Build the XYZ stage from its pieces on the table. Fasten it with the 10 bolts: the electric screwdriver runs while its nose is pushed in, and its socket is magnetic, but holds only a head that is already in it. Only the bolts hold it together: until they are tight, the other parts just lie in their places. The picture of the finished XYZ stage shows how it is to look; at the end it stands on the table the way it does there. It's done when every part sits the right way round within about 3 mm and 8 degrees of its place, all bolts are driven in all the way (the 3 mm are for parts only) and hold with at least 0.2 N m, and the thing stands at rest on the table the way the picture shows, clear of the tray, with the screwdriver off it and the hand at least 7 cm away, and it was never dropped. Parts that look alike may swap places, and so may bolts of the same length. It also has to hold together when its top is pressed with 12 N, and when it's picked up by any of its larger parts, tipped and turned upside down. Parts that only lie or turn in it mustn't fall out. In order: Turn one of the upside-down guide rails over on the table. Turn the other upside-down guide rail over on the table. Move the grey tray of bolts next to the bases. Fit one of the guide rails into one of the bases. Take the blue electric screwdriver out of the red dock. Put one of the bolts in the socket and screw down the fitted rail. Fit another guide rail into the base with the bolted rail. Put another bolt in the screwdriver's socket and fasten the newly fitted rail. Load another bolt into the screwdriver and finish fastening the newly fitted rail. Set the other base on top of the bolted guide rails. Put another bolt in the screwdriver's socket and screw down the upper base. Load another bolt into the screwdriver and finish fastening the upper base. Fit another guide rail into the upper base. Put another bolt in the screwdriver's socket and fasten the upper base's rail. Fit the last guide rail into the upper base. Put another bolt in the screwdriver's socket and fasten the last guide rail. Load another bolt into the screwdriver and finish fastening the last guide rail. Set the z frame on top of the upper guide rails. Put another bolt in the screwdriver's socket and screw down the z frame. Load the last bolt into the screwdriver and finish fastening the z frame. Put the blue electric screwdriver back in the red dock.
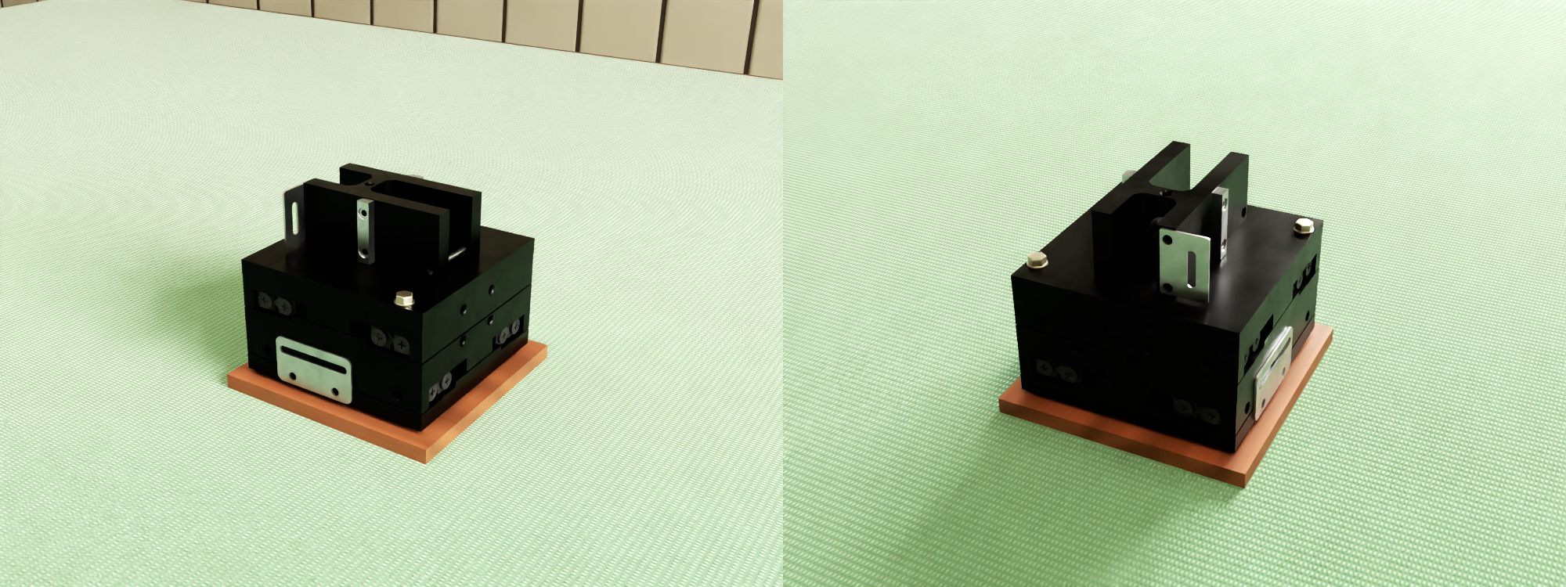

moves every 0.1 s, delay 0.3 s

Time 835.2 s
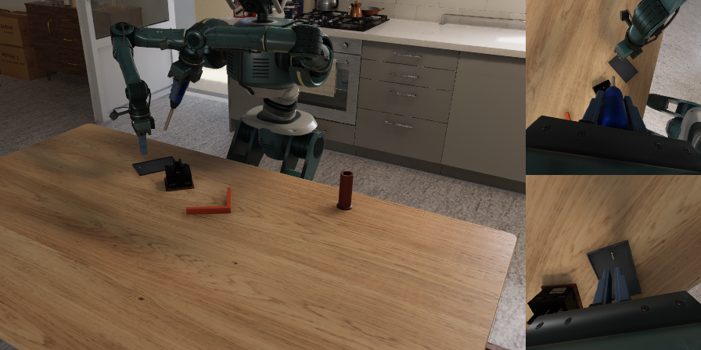C527 R394688660500600499462501593008e372598721 L433622626463588530544489589034e527573593

R500504500
hold
hold
hold
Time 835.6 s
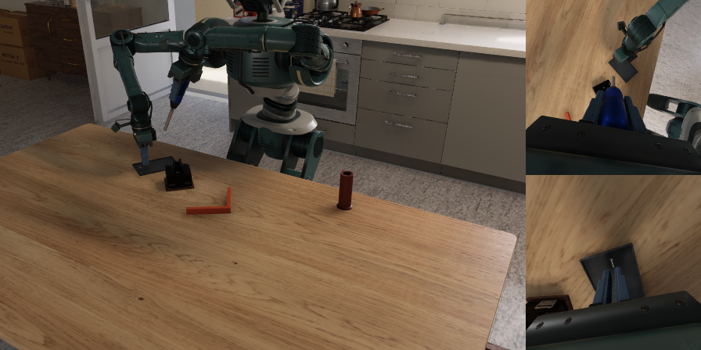C527 R395695660500600498462502592008e372602720 L433622626463588530544489589034e527573593

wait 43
R498501500500499500500
R496502500500498500500
R495503500500497500500
R495503499500497500500
R496504499
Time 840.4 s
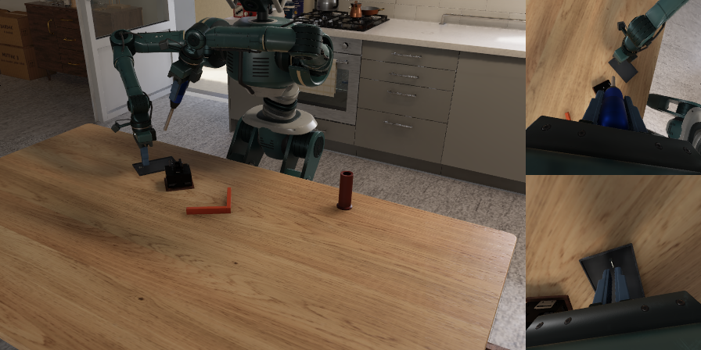C527 R394695660500600498461502592008e372602720 L433622626463588530544489589034e527573593

R499504499
R500504500
R500504500
R499504500
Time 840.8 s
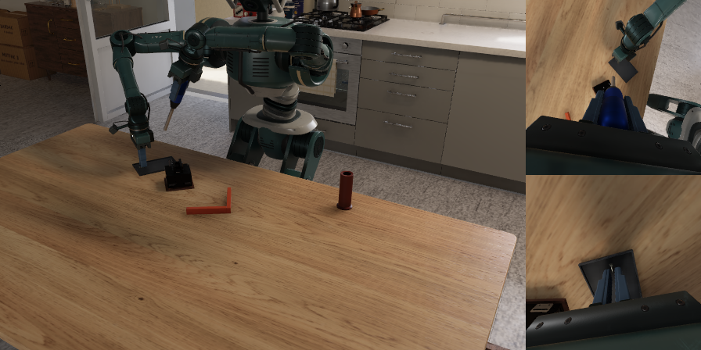C527 R392697660501600499458502591008e372603720 L433622626463588530544489589034e527573593

hold
R500500500
hold
hold
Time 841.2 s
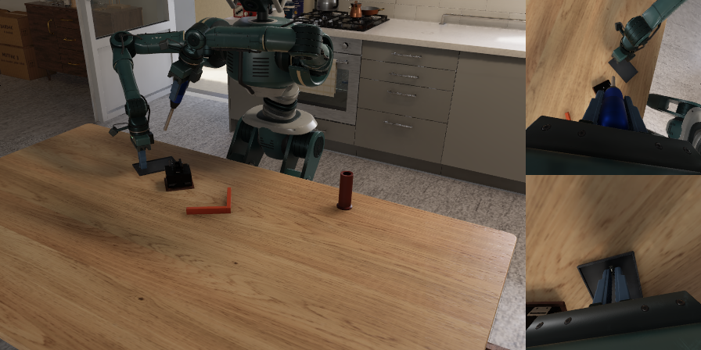C527 R392698659501600498458502591008e372604719 L433622626463588530544489589034e527573593

hold
hold
hold
hold
R500500500500500500492
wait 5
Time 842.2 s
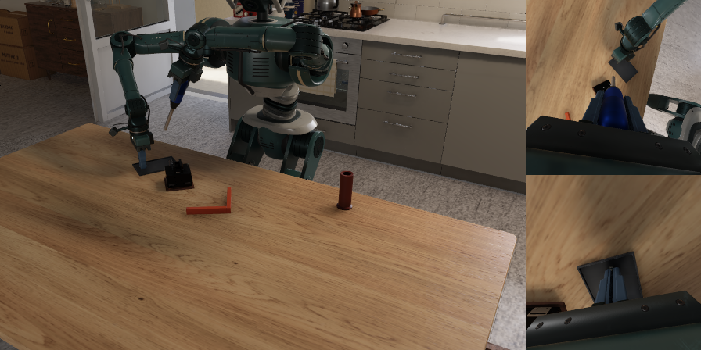C527 R392698659501600499458502591002e372604719 L433622626463588530544489589034e527573593

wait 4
R500498500 L499502501
R500494500500499500500 L496508502
R500489499499497499500 L493516505
R502484497498491496500 L488526509
R505482495496482493500 L486531511
R509485493492472490500 L488525509501499500500
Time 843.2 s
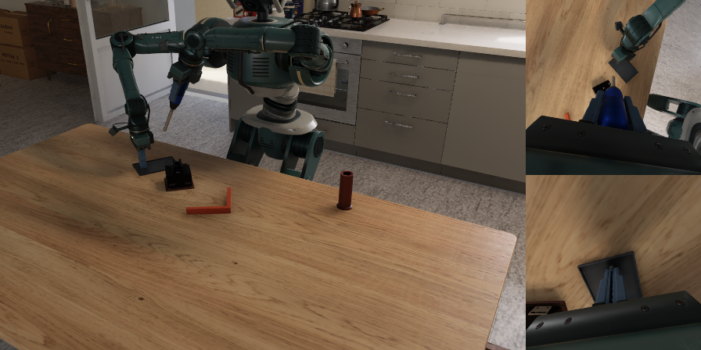C527 R392697659501600499458502591002e372603719 L432624627463588530544489589034e527574593

R511488491489466488500 L493515505
R511490490487464488500 L497506502
R511490490484463488500
R511490490481463489500
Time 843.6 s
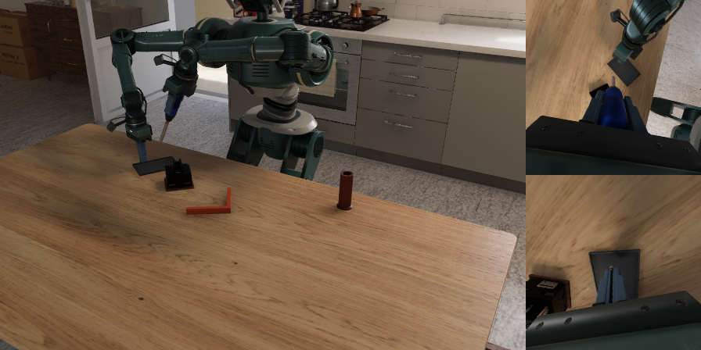C527 R394691657511599494437512577002e371602724 L427635631463588530544488589034e520578593

R510489490479463490500
R511489489478464492500
R511489490476466493500e501509505
R511488490473468493500
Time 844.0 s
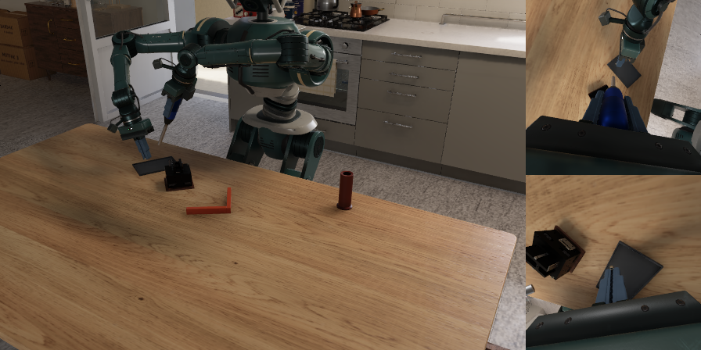C527 R399687652534593484412537529002e371605729 L426637631463588530543488589034e519579593

R510488491471469494500
R510489491470470495500
R510489490469472496500
R510489490468474496500
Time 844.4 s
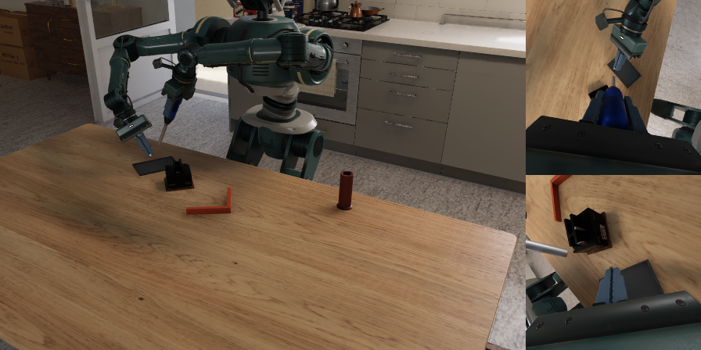C527 R404681646557578474419546463002e372611732 L426637631463588530543488589034e519579593

R509490491471479497500
R506492494478485498500
R504495496486491499500
R502498499493496500500
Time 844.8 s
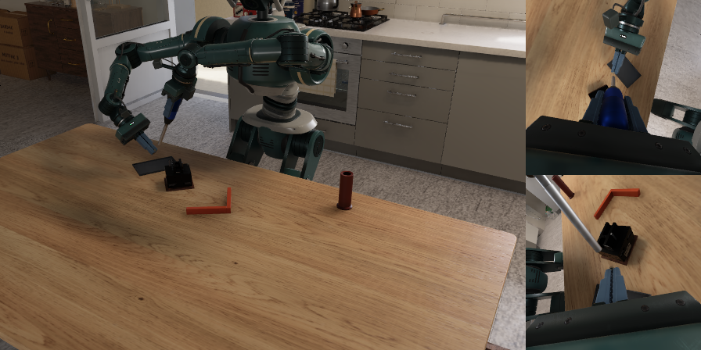C527 R409676641573561468445523419002e373618732 L426637631463588530543488589034e519579593

hold
hold
hold
hold
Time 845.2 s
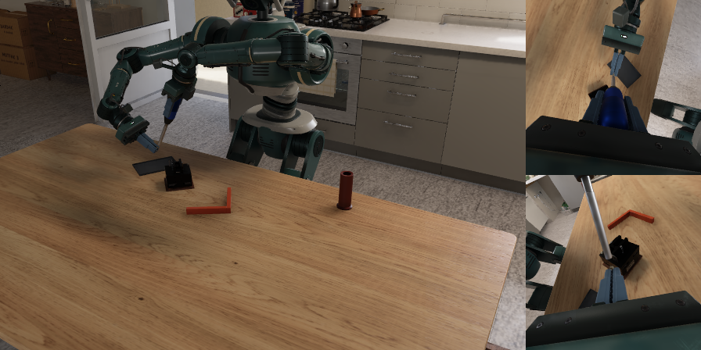C527 R410674640577554466455509411002e374620732 L426637631463588530543488589034e519579593

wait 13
L497502502
L494505504
L495506504
L497504502
R500499500 L499503501
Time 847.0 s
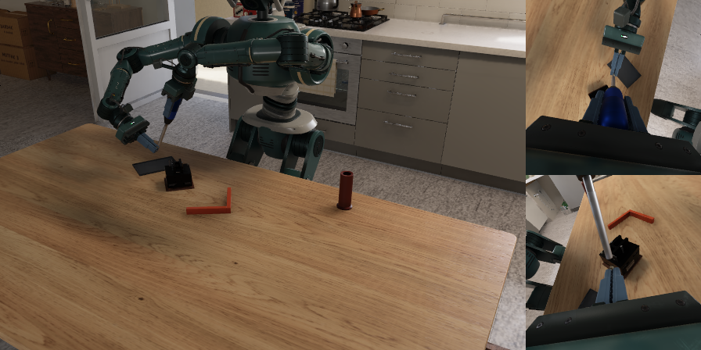C527 R410674640577554466455508411002e374620732 L425638632463588530543488589034e517579594

L499502501499501501500
L499501501495511504500
L499501501490523507500
L500501501488528509500
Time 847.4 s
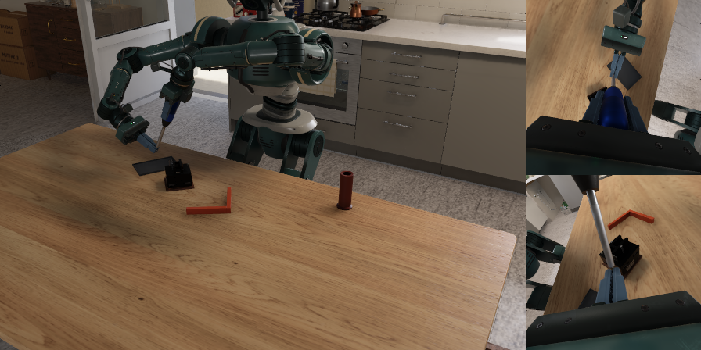C527 R410674640577554466455509411002e373620732 L424640632463588530543488589034e516580594

L501501501487529509500
L501500501487530509500
L500500500487530509500
L500500500487530509500
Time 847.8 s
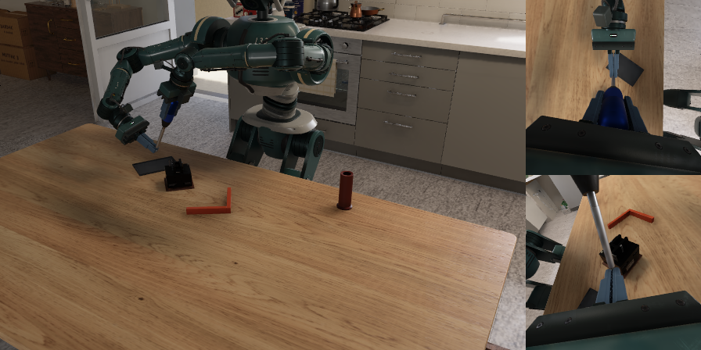C527 R410674640577555467455509411001e373620732 L424640633464588529570505571034e516583593

L499500499487530509500e499505499
L499499500487530509500
L500499501487529510500
L500500501487529510500
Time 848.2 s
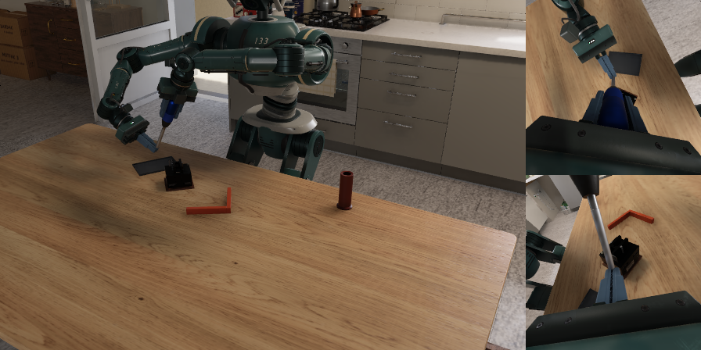C527 R410674640577554466455508411001e373620732 L424640633464589528590524537034e516586592

L501500501487530510500
L501500501487530510500
L501500500488528509500
L500500500492519506500
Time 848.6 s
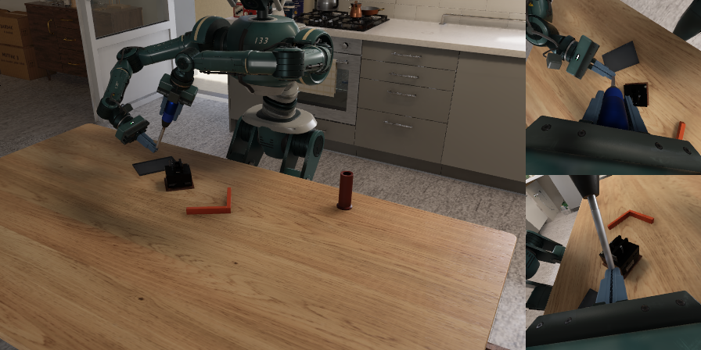C527 R410674640577554466455508411001e374620732 L425641632465590526590540484034e516589592

hold
hold
hold
hold
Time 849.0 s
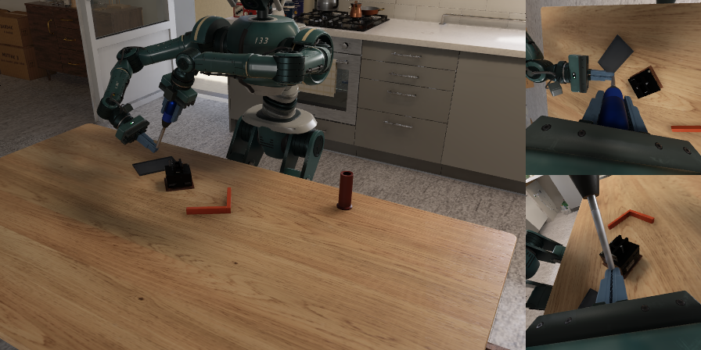C527 R410674640577555466455508411001e374620732 L425641632464590525575544451034e516591591

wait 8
R501501500500500500515
R501501500500500500507
hold
hold
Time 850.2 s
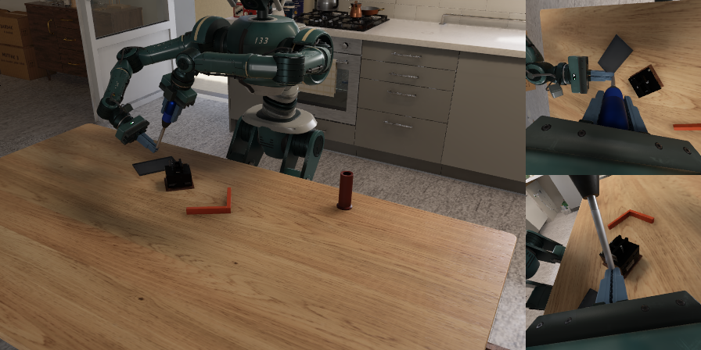C527 R410674640577555466455508411002e374620732 L425641632464590525575544450034e516591591

hold
L500499500
hold
hold
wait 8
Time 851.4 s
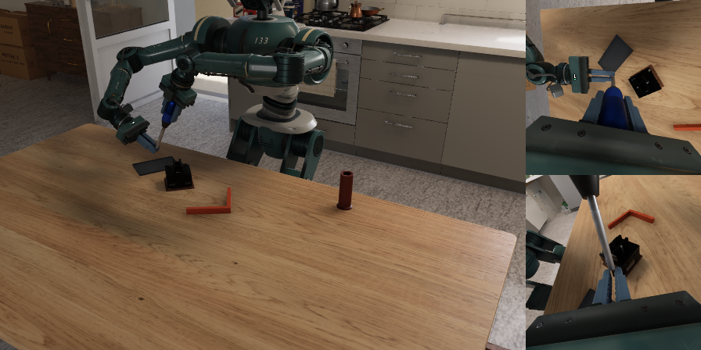C527 R410674640577554467455509411008e374620732 L425641632463590525575544451034e516591591

hold
hold
hold
hold
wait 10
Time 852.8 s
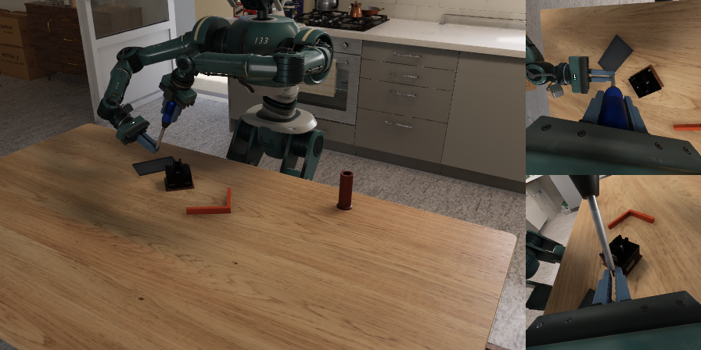C527 R410674640577554467455509411008e374620732 L425641632463590525575544451034e516591591

hold
hold
hold
hold
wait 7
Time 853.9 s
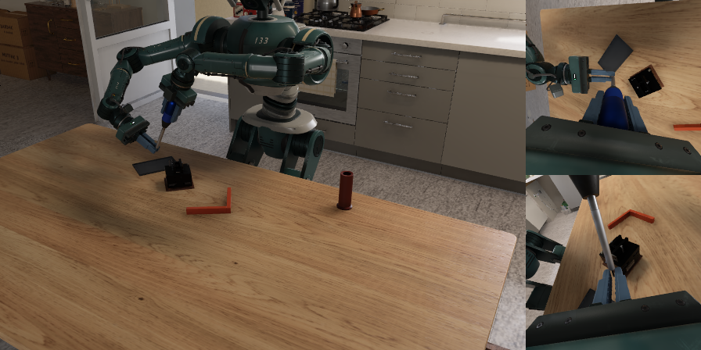C527 R410674640577554467455509411008e374620732 L425641632463590525575544451034e516591591

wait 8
R499499500 L501497500
R497498501 L502494499
R498496499 L502492496499500498500
R502496495500499501500 L503490492496500495500
R510498486499499504500 L500495486492500488500e482481511
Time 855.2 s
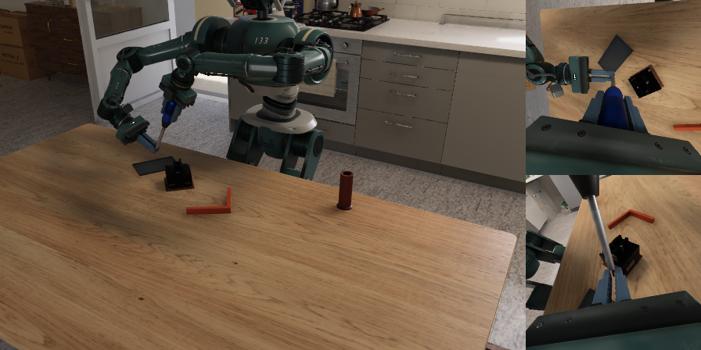C527 R410674640577554467455509411008e373620732 L425641632463590525575544451034e517590591

R518500476498498506500 L495504479486500481500
R522503472498498506500 L492510476484501478500
R521508474499498505500 L493514478485500479500
R515513482499499504500 L496513484489500485500
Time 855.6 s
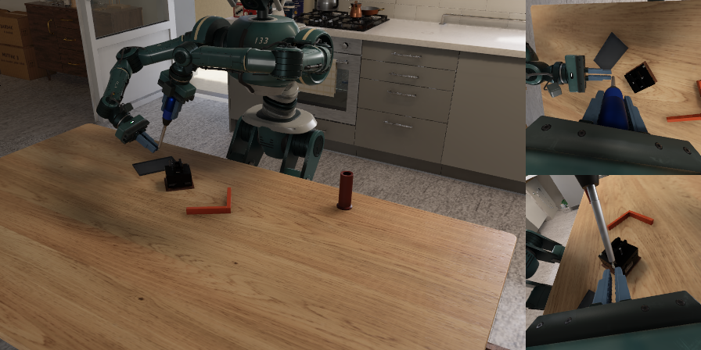C527 R411673637576556467456507411008e373620730 L426638629472594519578534448034e514586593

R507518492 L498509492494500493500
R503518498500500501500 L500505496498500498500
R501513499 L500502499
R501508500
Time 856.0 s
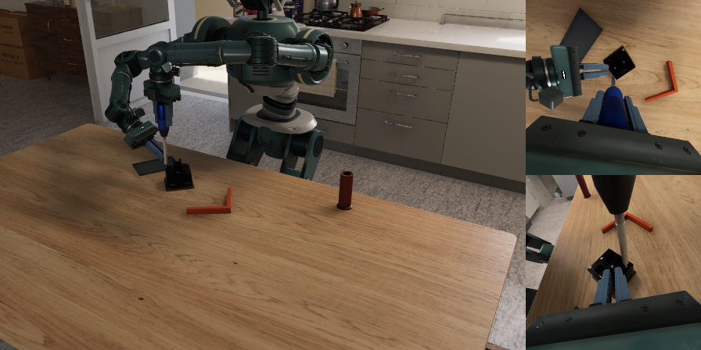C527 R420677627572561468458502409008e375623718 L423644619502600499583498444034e496583604

hold
hold
hold
hold
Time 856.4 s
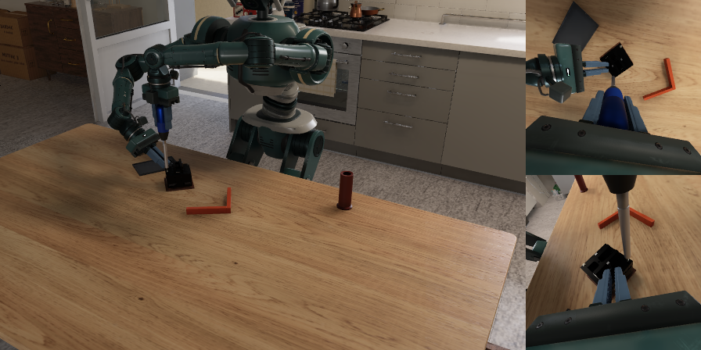C527 R420682626572562468458502409008e376624718 L423645619502600498583497444034e496583604

hold
hold
hold
hold
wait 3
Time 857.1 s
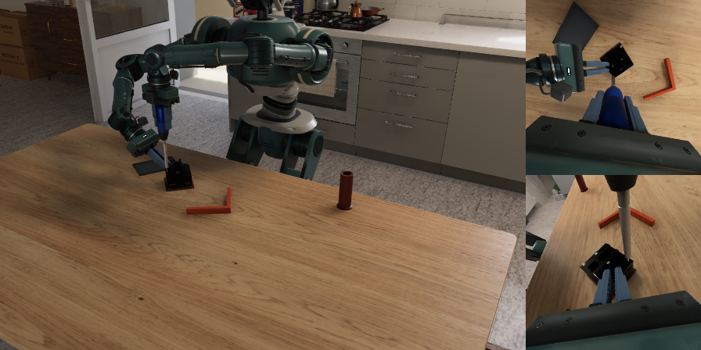C527 R420682626572562468458502409008e376624718 L423645619502600498583497444034e496583604

hold
hold
hold
hold
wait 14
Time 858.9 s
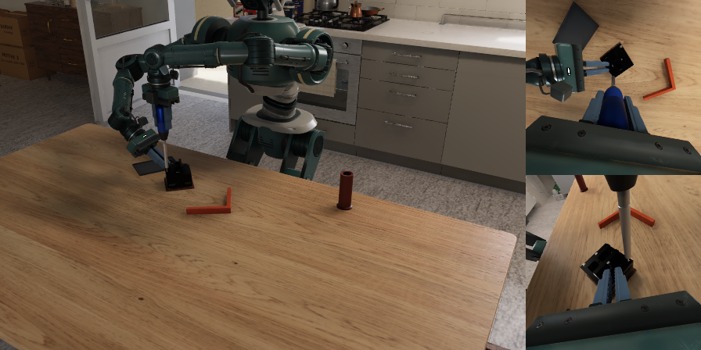C527 R420682626572562468458502409008e376624718 L423645619502600498583497444034e496583604

hold
hold
hold
hold
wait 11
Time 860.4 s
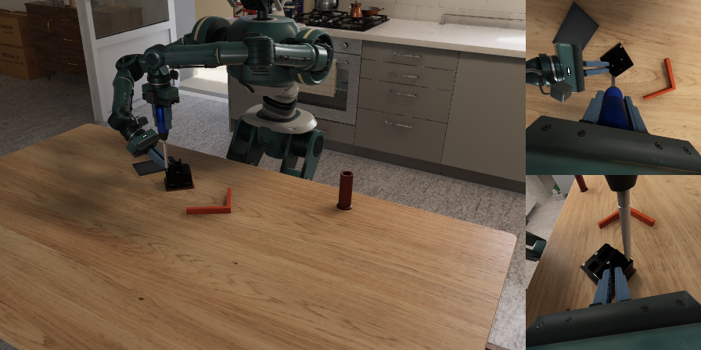C527 R420682626572562468458502409008e376624718 L423645619502600498583497444034e496583604

hold
hold
hold
hold
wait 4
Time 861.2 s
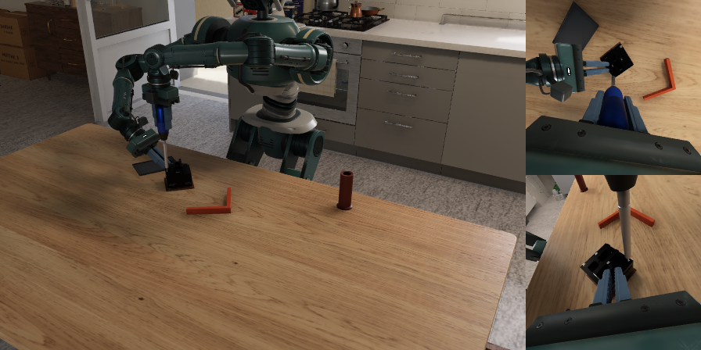C527 R420682626572562468458502409008e376624718 L423645619502600498583497444034e496583604

hold
hold
hold
hold
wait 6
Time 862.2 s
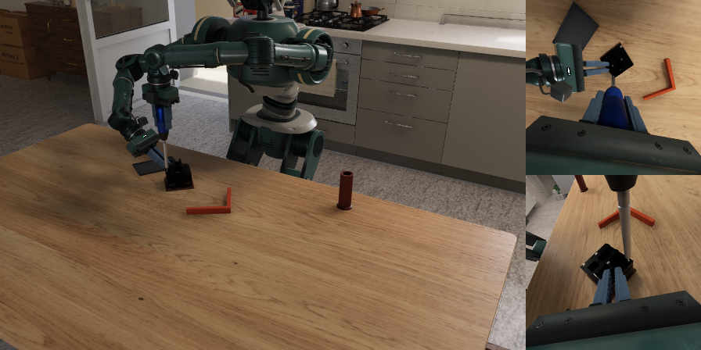C527 R420682626572562468458502409008e376624718 L423645619502600498583497444034e496583604

hold
hold
hold
hold
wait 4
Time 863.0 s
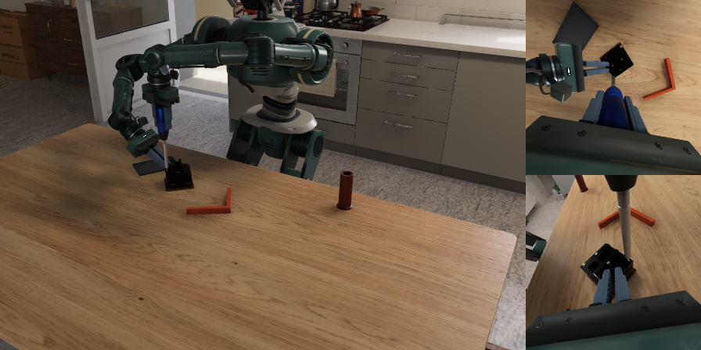C527 R420682626572562468458502409008e376624718 L423645619502600498583497444034e496583604

hold
hold
hold
hold
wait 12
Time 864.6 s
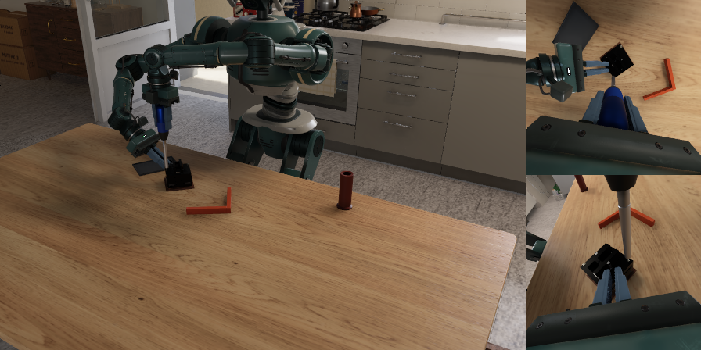C527 R420682626572562468458502409008e376624718 L423645619502600498583497444034e496583604

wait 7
R500501500 L500500500
R500503501499500501500 L500501499
R500504501 L500503499
R500504500 L500503499
R500503499 L500503500
R500502500 L500502500
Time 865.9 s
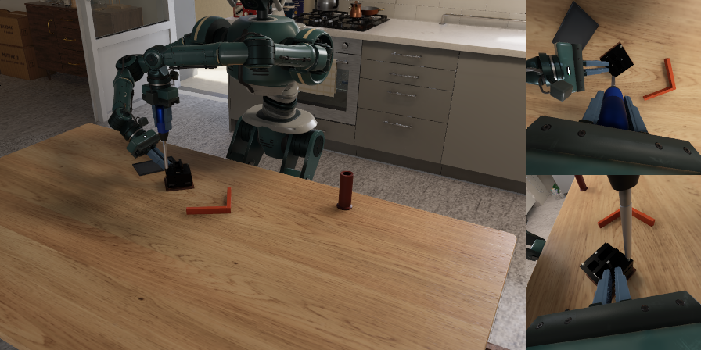C527 R420683627571562467458500409008e376625718 L423646619502600498583497444034e496584604

L501502501
L501502501
L500502500
hold
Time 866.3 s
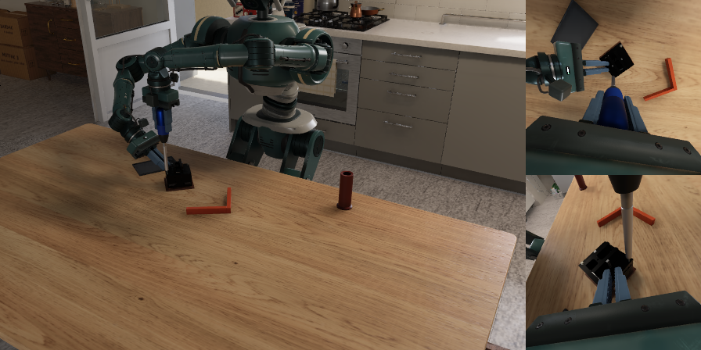C527 R420683626571562467458500409008e376625718 L423647619502600498583497444034e496584604

L500500500
hold
hold
hold
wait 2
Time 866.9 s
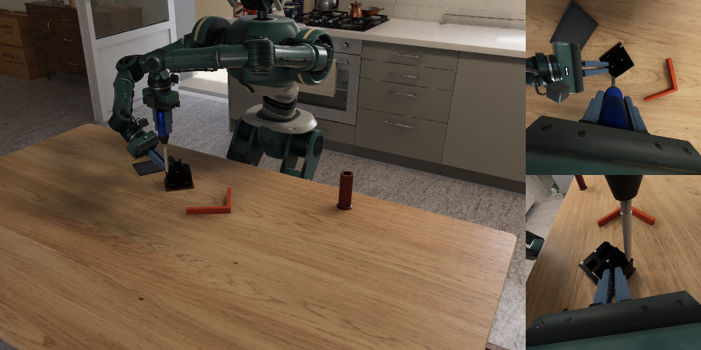C527 R420683626572562467458500409008e376625718 L423648619502600498583497444034e496585604

hold
L500500500
L500503500
L500506500499501499500
L500506500
L500506500
L501507499500501500500
hold
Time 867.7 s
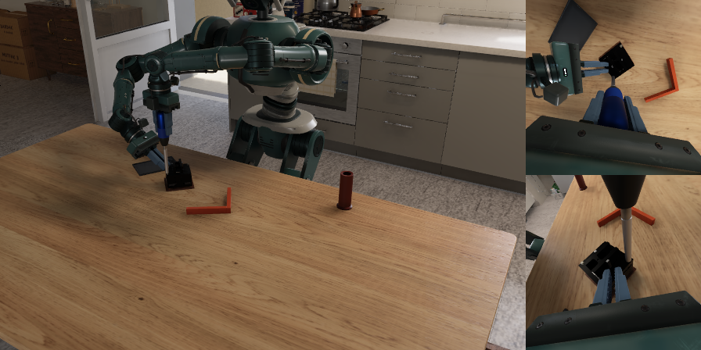C527 R420683627571562467458500409008e376625718 L423650619503600498582497444034e496586604

hold
L500505500
hold
L500505500500501499500
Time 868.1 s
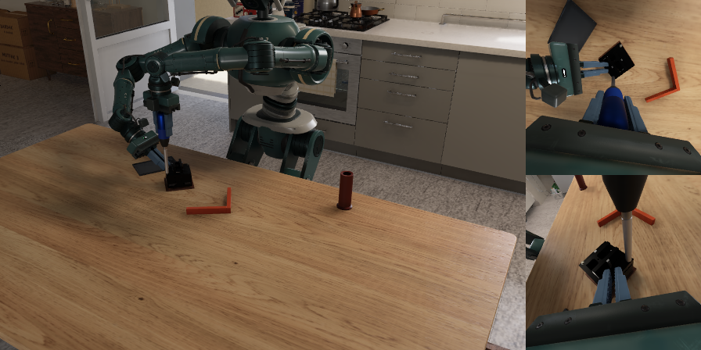C527 R420683627571562467458500409008e376625718 L423650619502600498582497443034e496586603

hold
L500506500500501500500
hold
L500505499500501500500
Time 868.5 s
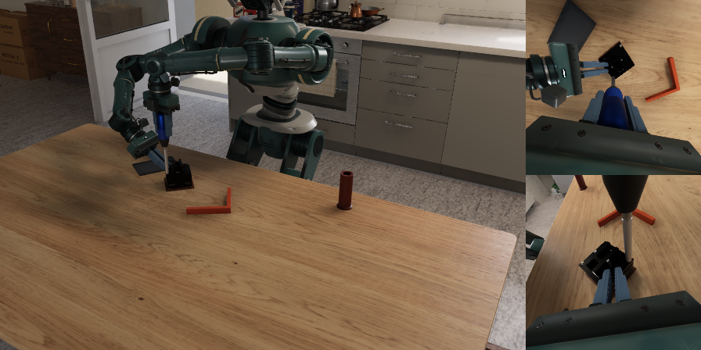C527 R420683627571562467458500409008e376625718 L423651619503600498582497442034e496586604

hold
L500505499500501500500
hold
L500506500
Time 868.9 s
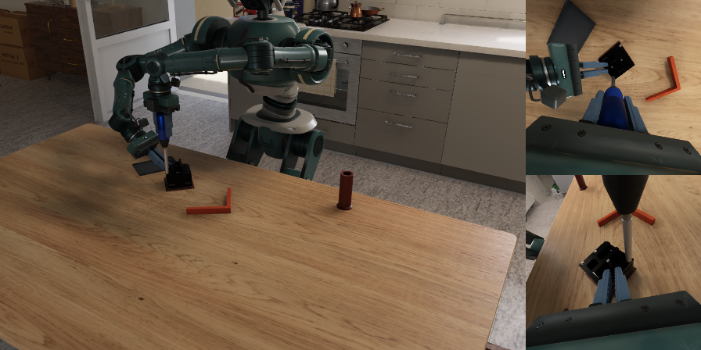C527 R420683627571562467458500409008e376625718 L423651619502600498581497441034e496586604

L500506500500501500500
hold
L500505499500501500500
hold
